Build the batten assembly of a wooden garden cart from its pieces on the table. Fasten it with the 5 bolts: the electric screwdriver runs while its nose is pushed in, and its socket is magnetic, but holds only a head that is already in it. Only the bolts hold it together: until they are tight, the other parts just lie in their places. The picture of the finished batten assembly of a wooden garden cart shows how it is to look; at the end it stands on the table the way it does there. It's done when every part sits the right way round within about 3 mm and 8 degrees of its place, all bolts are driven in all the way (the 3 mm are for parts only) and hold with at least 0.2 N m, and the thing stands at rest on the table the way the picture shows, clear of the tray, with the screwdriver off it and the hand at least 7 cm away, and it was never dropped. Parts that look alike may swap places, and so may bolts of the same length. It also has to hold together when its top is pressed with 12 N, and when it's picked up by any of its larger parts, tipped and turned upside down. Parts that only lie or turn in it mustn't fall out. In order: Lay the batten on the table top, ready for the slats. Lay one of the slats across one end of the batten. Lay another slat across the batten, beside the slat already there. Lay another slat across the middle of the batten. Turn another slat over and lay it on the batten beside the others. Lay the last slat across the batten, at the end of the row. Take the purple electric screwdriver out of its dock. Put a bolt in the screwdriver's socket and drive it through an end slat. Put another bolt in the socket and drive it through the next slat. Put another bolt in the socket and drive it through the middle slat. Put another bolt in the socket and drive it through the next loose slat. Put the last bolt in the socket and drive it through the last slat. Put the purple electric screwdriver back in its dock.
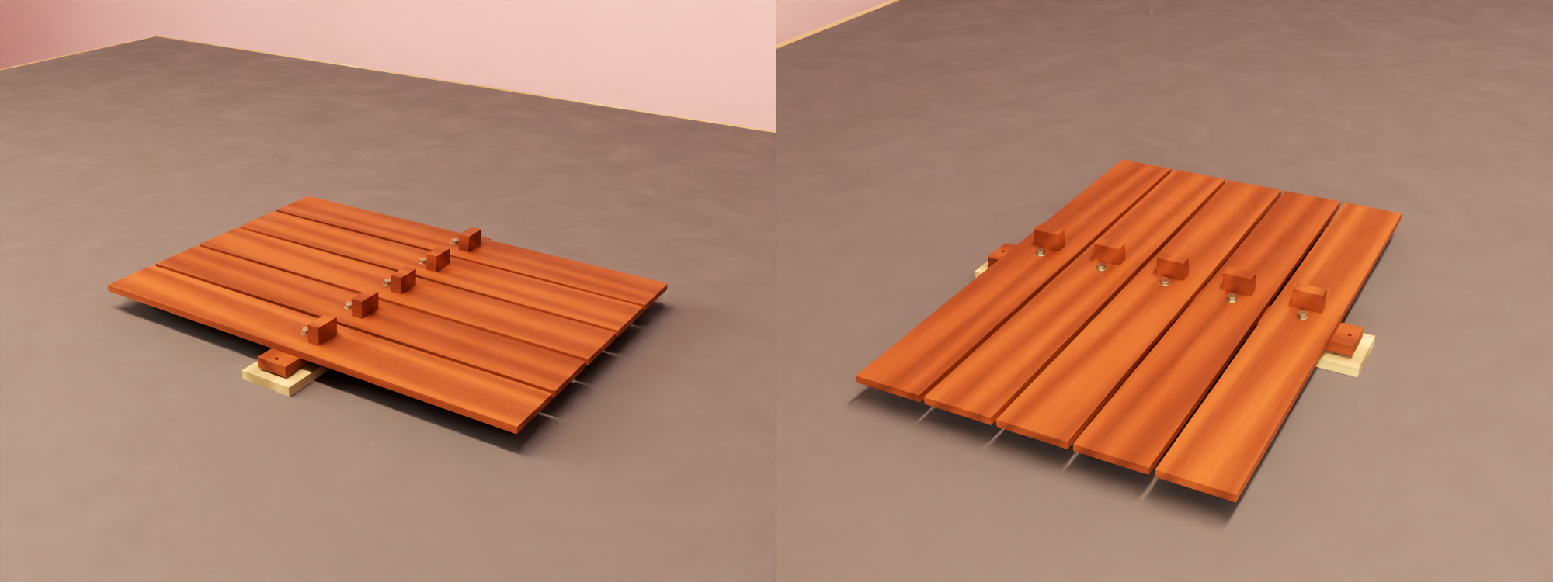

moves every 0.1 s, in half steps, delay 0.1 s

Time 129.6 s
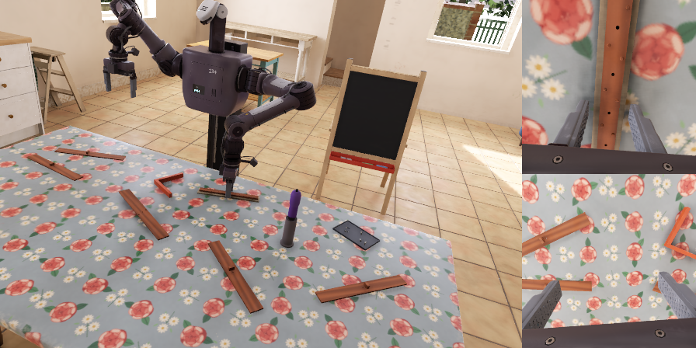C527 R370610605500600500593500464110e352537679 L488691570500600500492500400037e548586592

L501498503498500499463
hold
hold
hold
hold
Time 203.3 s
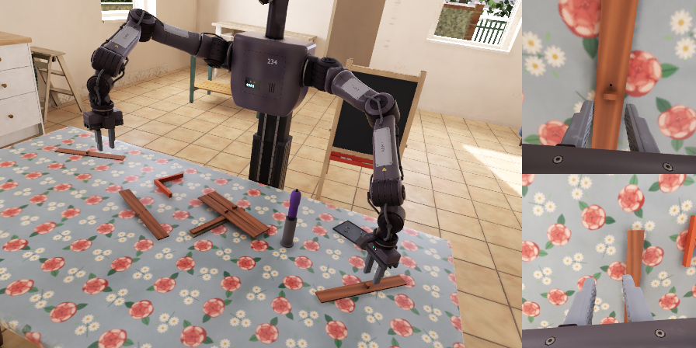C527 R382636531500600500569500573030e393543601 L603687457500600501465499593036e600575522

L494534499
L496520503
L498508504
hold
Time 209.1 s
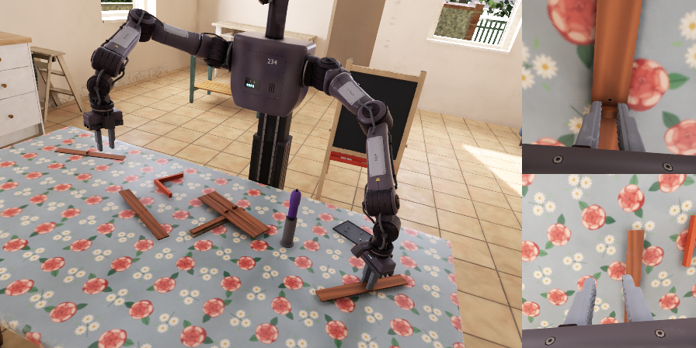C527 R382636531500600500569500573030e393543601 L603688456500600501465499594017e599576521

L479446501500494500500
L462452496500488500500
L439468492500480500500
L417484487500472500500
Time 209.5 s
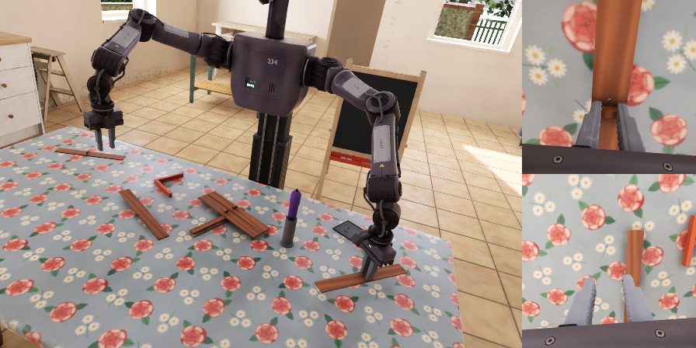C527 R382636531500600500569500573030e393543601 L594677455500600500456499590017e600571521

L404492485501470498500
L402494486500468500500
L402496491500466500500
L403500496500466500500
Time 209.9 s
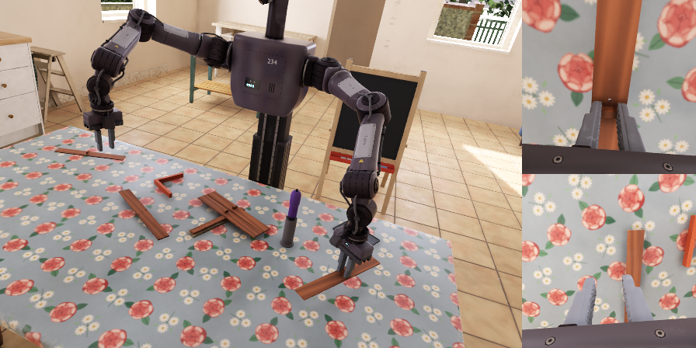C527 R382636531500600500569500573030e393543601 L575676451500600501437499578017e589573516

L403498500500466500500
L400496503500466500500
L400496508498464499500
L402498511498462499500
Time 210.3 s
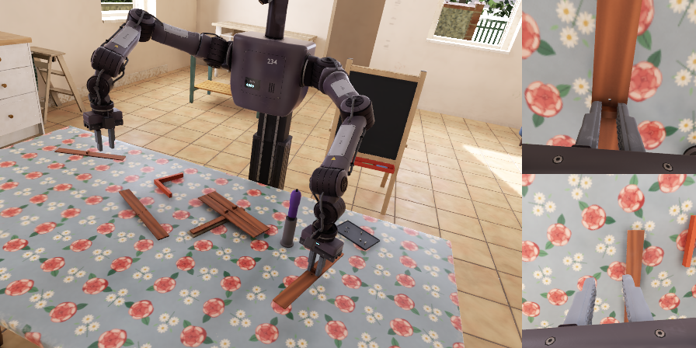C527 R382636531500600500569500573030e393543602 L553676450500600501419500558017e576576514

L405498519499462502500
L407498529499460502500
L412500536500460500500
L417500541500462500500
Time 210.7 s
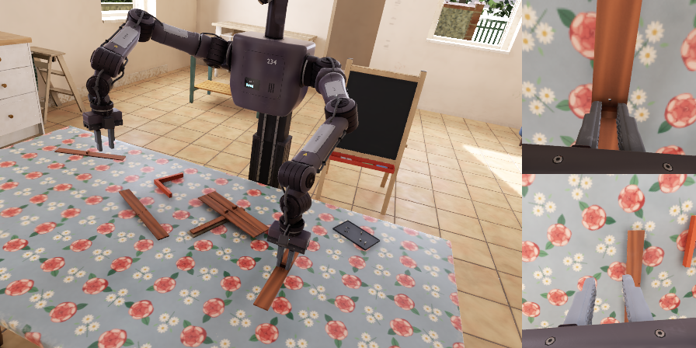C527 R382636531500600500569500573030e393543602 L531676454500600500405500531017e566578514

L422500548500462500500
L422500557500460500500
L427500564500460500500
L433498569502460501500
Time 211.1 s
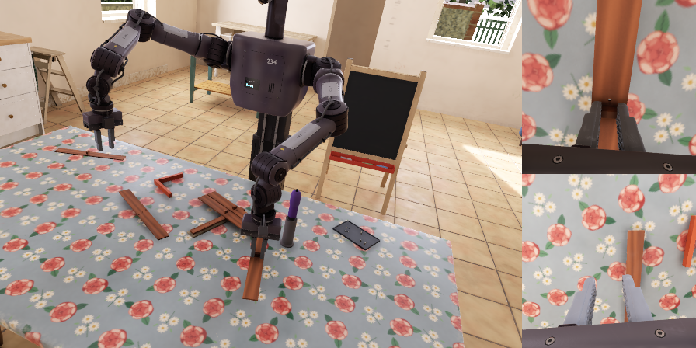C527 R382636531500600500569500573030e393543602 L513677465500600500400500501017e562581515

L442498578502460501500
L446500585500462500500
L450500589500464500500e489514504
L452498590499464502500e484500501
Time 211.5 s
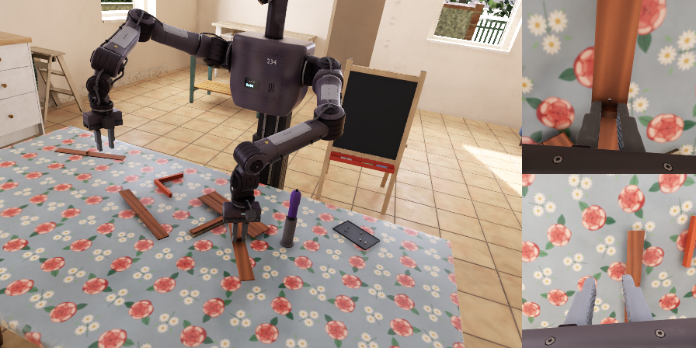C527 R382636531500600500569500573030e393543602 L499677483500600500404500471017e561585515

L454496591500466500500e477496502
L457496590502466501500e470494503
L463498591502466501500e470492503
L465498592500466500500e465492503
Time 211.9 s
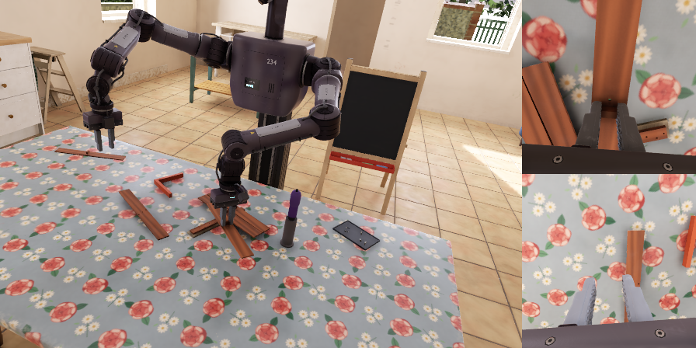C527 R382636531500600500569500573030e393543601 L488677506500600500417500444017e556583516

L473506585500470500500e464496504
L477510571502474501500
L483514552502482501500
L491522536500488500500
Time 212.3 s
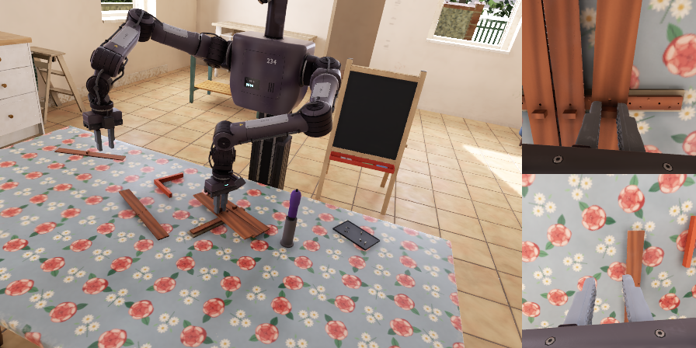C527 R382636531500600500569500573030e393543601 L482679521500600500429500429017e550585517

L497520519
L499514506
L502508501
hold
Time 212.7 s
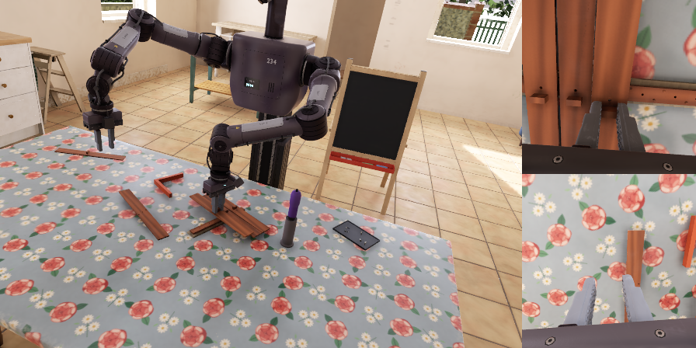C527 R382636531500600500569500573030e393543601 L481683524500600500431500427017e549587518

hold
hold
hold
L502498501
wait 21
L502502501500498500500
L501506503
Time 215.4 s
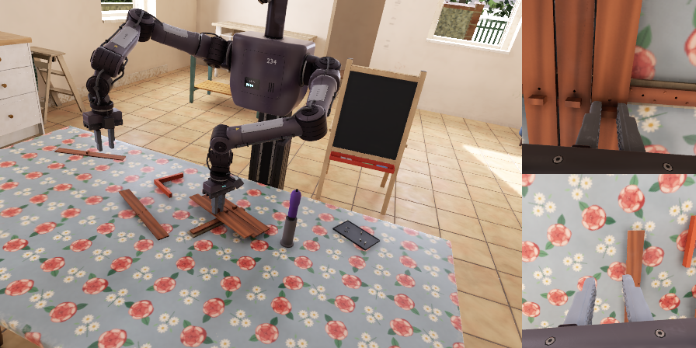C527 R382636531500600500569500573030e393543601 L481683523500600500432500427017e549587518

L501512503
L502516501
L504516502
L504512502
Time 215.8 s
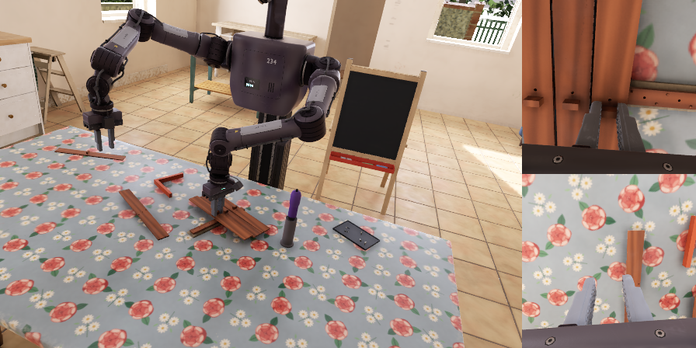C527 R382636531500600500569500573030e393543601 L481687524500600500432500427017e548589519

L504508502
L504504502
L502502501
hold
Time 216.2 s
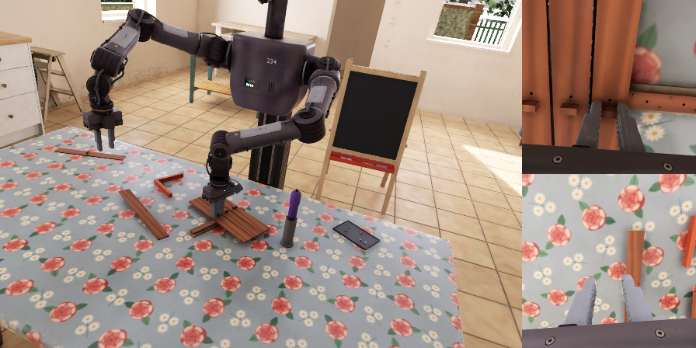C527 R382636531500600500569500573030e393543601 L481688524500600500432500427017e548590519

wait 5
L504502502500500500515
L502500501500500500513
hold
hold
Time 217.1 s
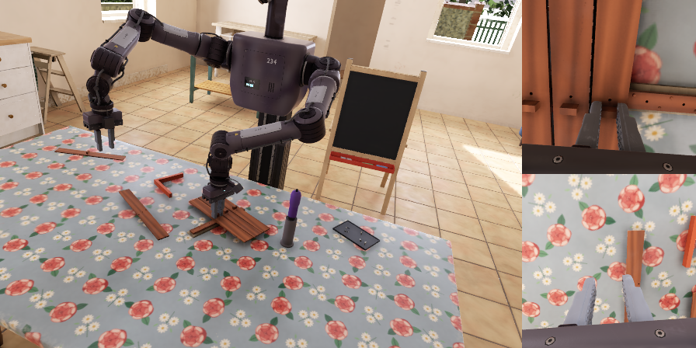C527 R382636531500600500569500573030e393543601 L481688524500600499432500427022e548590519

hold
hold
hold
L504498502
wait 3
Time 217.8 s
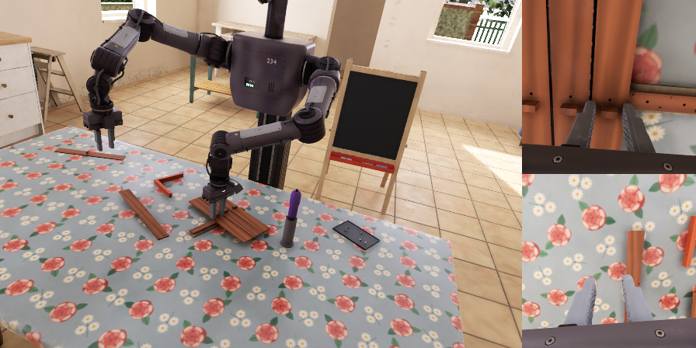C527 R382636531500600500569500573030e393543601 L481688524500600500432500427030e548590519

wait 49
R506500501500500500505 L502496501
R512506499 L502488501
R521516495500500500508 L503476499
R531530491500502500500 L505462498
R540544487500502500510 L511456488e506472488
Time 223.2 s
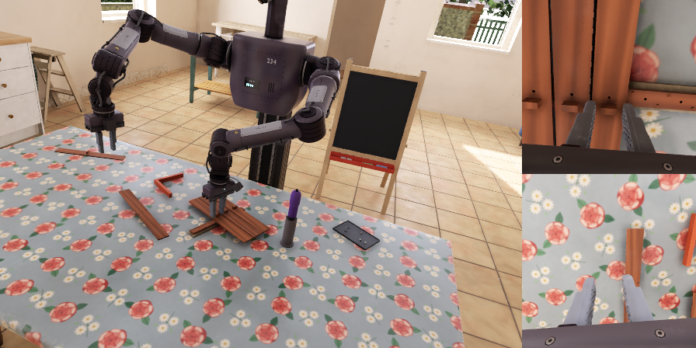C527 R385639530500600500569500573038e394545599 L481684523500600500432500427030e549587518

R549554482500502500500e505540469 L516458472e508458484
R556558479500502500508 L525468455e516458486
R555560481500504500500e510544462 L538478434
R554560478497504501505 L545488424
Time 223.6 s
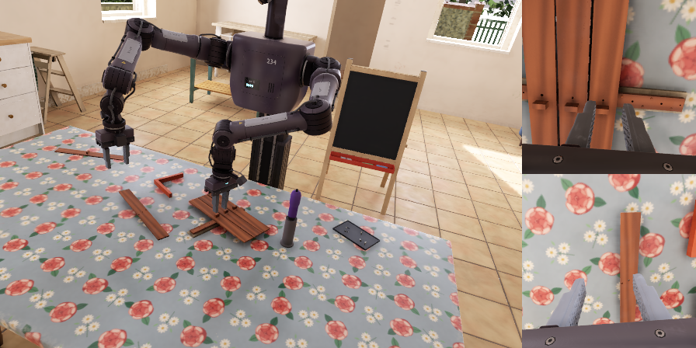C527 R395652525500600501570499571055e395553593 L485676515500600500432500427030e554579515

R554560478 L550494420
R554560478500502500503 L552494419
R556560479 L554492420
R553556480498502499500 L558492424
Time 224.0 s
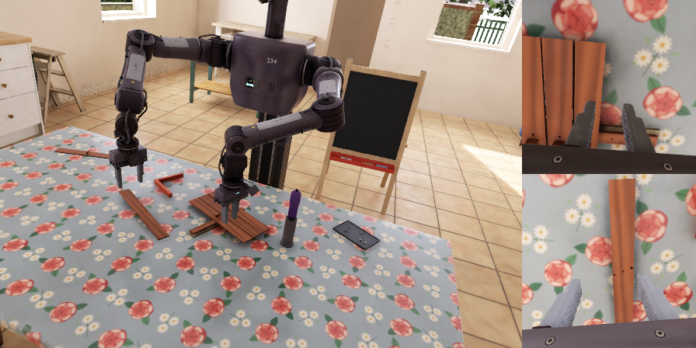C527 R409668519500600500572499570063e400561584 L497675495500600500432500427030e562576514

R544550484 L561492428
R535538489500502500500 L565492434
R523522494 L570494441
R513510497 L577496445e531488500
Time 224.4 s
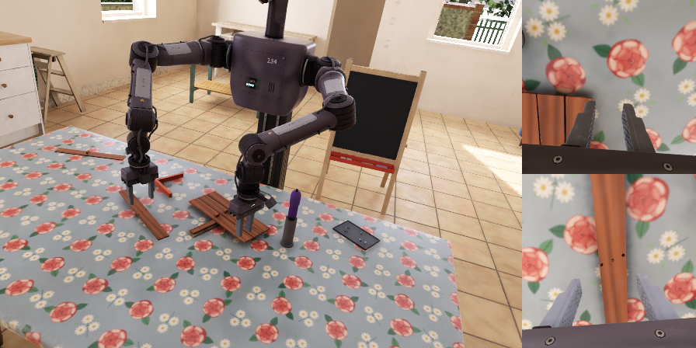C527 R416677516501600500573499569063e404567579 L512673479500600500432500427030e570574513

R506502501e507500490 L585494447
L587490452e537490503
L587490461
L587490466
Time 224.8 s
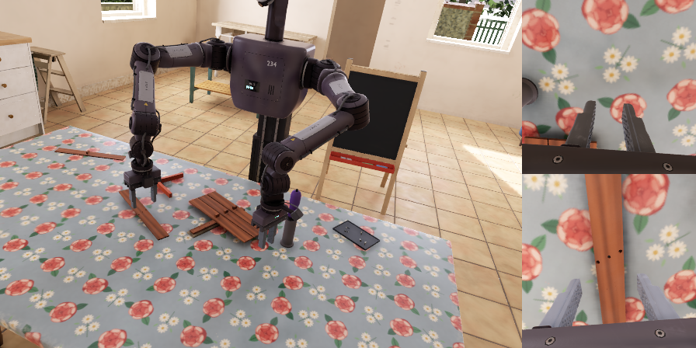C527 R417677516501600500573499569063e405566578 L528672469500600500432500427030e580571514

L592496477
L594492478
L595494481
L589496484
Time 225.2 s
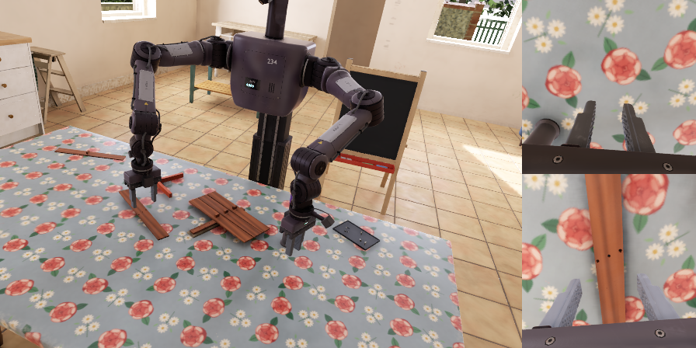C527 R417677516501600500573499569063e405566578 L549671463500600500432500427030e591569517

L578496488
L561496490
L540496496e504494502
Re503510499 L522496500
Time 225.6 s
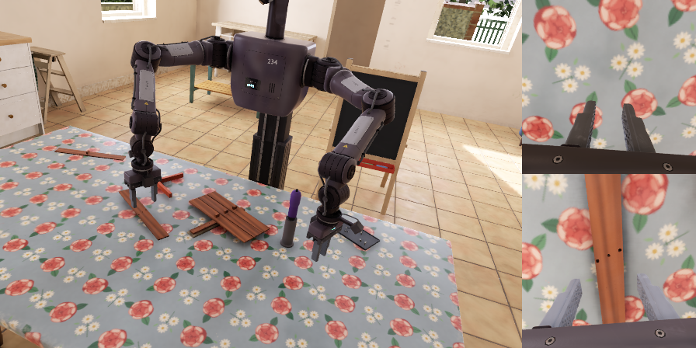C527 R417677516501600500573499569063e405566577 L565671460500600500432500427030e597568519

Le495500497
hold
hold
hold
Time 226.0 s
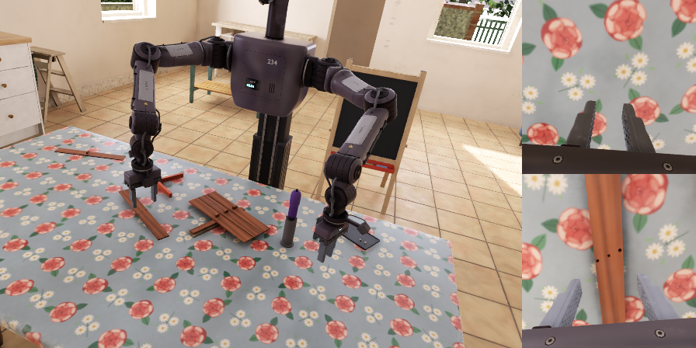C527 R417677516501600500573499569063e405567578 L567670460500600500432500427030e598568520

hold
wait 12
R502504501499500502500
R506510496501502503500
R512524490504502504500
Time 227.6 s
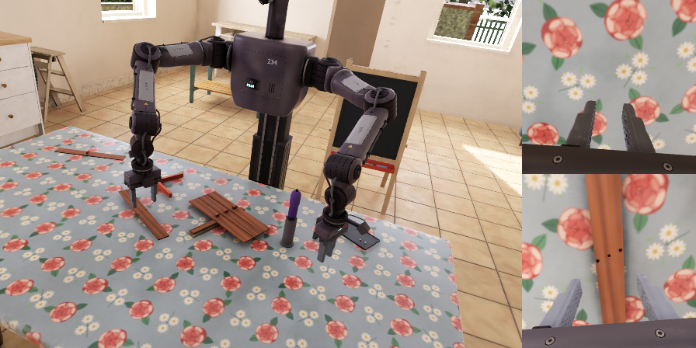C527 R418678515500600501573500568063e406568577 L567670460500600500432500427030e598568520

R519542485506502505500
R521550486505502507500
R513546491504500506500
R507536499
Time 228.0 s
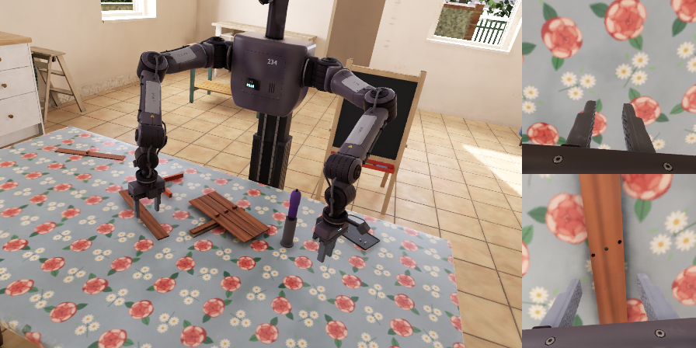C527 R422689512495600505574500568063e415575569 L567671460500600500432500427030e598568520

R501522503500500500500
R498510504
hold
hold
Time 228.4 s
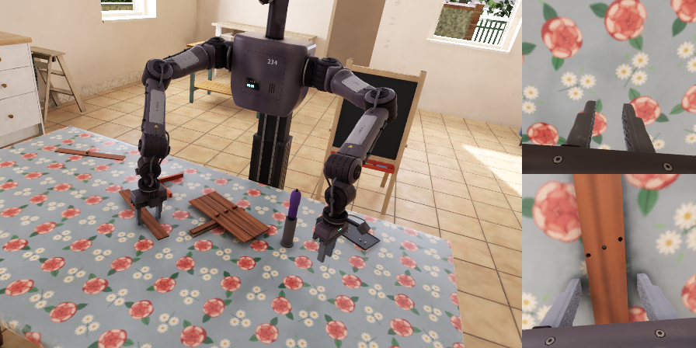C527 R422692512495600505574500568063e417578568 L567670460500600500432500427030e598568520

R500498500500500500460
R499498502500500500460
R498498504500500500460
hold
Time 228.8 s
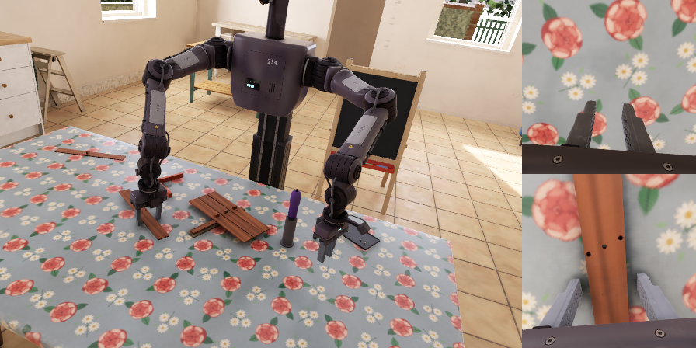C527 R422692512495600505574500568052e417578568 L567670460500600500432500427030e598568520

R499498502500500500460
R501498503500500500460
hold
hold
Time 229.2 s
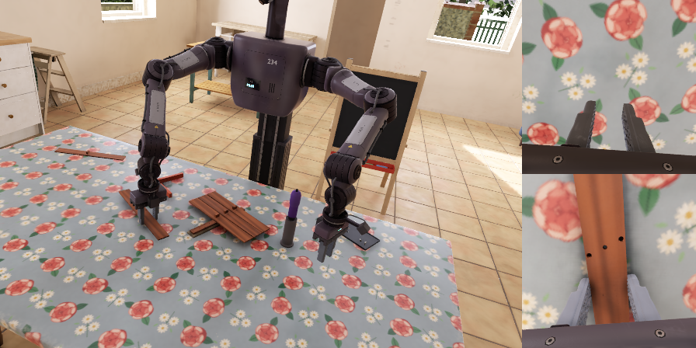C527 R422692511495600506574500567040e417578568 L567670460500600500432500427030e598568520

hold
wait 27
R498490504
R498476504
R498460504
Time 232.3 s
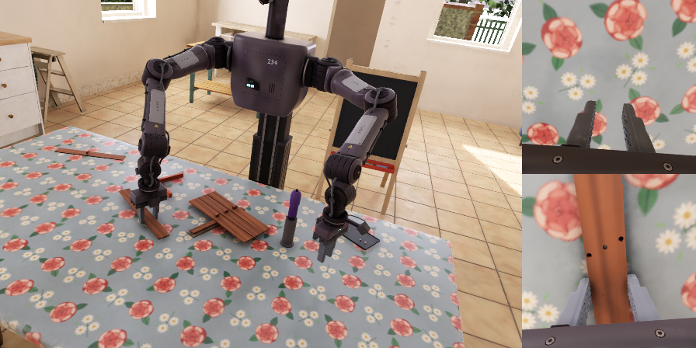C527 R422690511495600505574500568040e416576568 L567670460500600500432500427030e598568520

R500448504
R503434504497498501500
R504428504496492504500e482452509 L498496504
R512432504489480508500 L490492502496504503500
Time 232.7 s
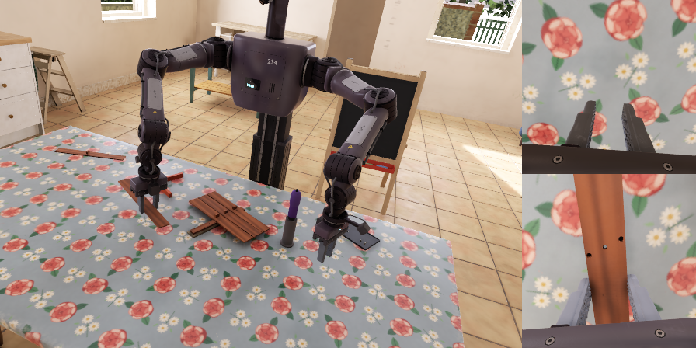C527 R423674511492600502570504571040e411567571 L566670460500600500432500427030e598568520

R521438504485470512500 L477484497491508509504
R529444501476460517500 L461474494486514515500
R536450500470454519500 L444468492483520520500
R538452499468452515500e478462529 L426458492478528529500
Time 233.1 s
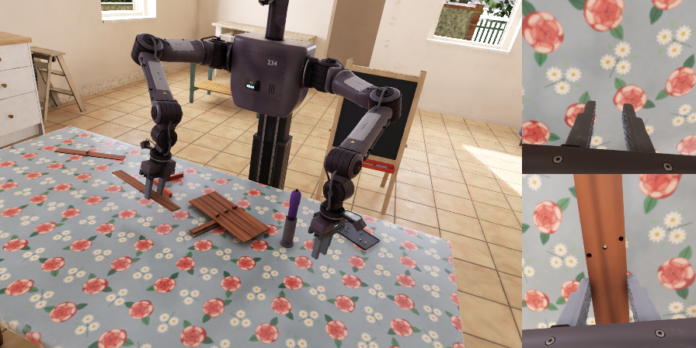C527 R429664511483597482547524585040e405557577 L558666458489599491425486435034e603567522

R538454497465450511500 L414448492475532537500
R542454497464450509500e464490549 L412442496476534539500
R546452498463450506500 L412440500477536542500
R545450500462450503500e450520576 L413438508480534544500
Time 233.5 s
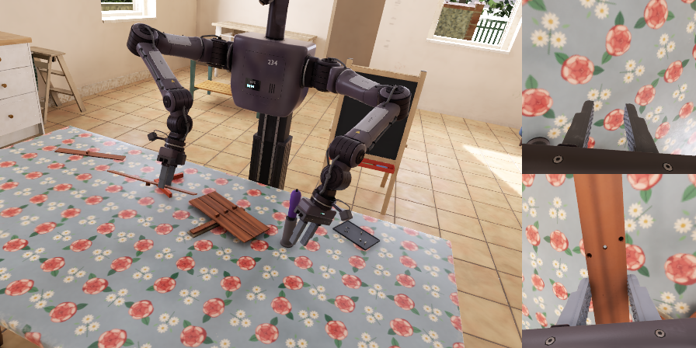C527 R440652510492584447505553584040e398553588 L537652457453586481421449465034e611566527

R546448503462450499500 L419436518484534546500
R546450506461450494500e459536594 L424432531485536546500
R550450503462450492500 L431434544489536548500e516518513
R552446504463450488500e477542580 L439432550493536550500
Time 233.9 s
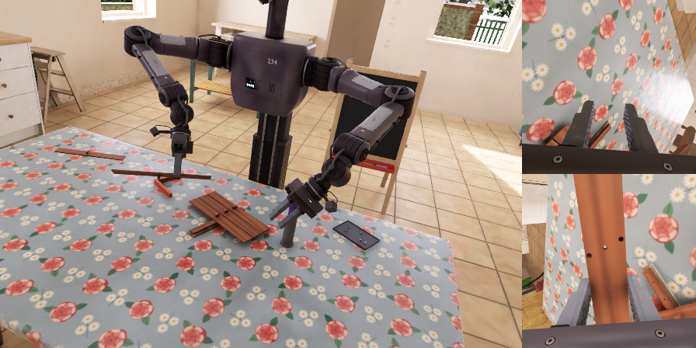C527 R449642511515569429482573566040e388559608 L522640462425566488436425488034e616568531

R554444505463450484500 L447432556495536549500e504510504
R552448508465450480500e492528547 L454438569501536547500
R552444508466450478500 L458434575502536548500e497514501
R554448514469448473500e499516506 L463440582506534546500
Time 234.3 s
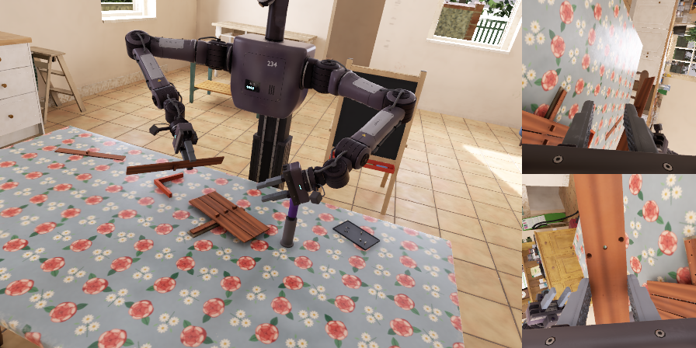C527 R463628512555541427474591531040e386564619 L510623478405530514471404503034e618572533

R554444514470448471500 L466436581507532544500e490520497
R554450518475448469500e505520473 L468452576511528537500
R552446517480450469500 L464458562509522531500
R543458517485458472500 L456480552506516519500
